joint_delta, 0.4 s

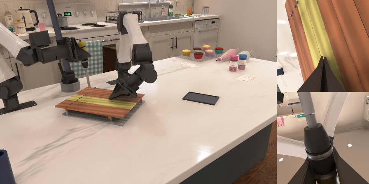R joints 41 -23 152 -47 35 2, 211 15 978, -11 99 7, -99 -10 -7, 31. L joints 20 30 97 45 38 9, 353 44 814, -20 -76 -61, 16 59 -79, 2. Camera 1176 -420 1209, -75 55 -37, 60 80 -3

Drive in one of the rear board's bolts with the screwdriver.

R554508488536558491490 L500500500500500500499
